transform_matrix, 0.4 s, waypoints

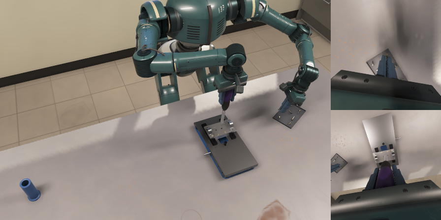R 466 -72 267, 0 0 -100, 1 -100 0, 35. L 452 261 61, 0 -28 -96, -95 31 -9, 3. Base. Camera 1119 -560 1091, -62 23 -75, 35 94 0
right matrix: 1.000 0.011 0.001 0.466 0.011 -1.000 0.005 -0.072 0.001 -0.005 -1.000 0.267; gripper: 0.035
left matrix: -0.322 -0.947 0.003 0.452 -0.909 0.309 -0.279 0.261 0.264 -0.093 -0.960 0.061; gripper: 0.003
base: 0.000 0.000 0.000

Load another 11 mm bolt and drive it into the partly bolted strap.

right matrix: 1.000 0.011 0.002 0.451 0.011 -1.000 0.006 0.008 0.002 -0.006 -1.000 0.309; gripper: 0.000
left matrix: -0.135 -0.991 0.025 0.439 -0.625 0.066 -0.778 0.170 0.769 -0.120 -0.628 0.106; gripper: 0.000
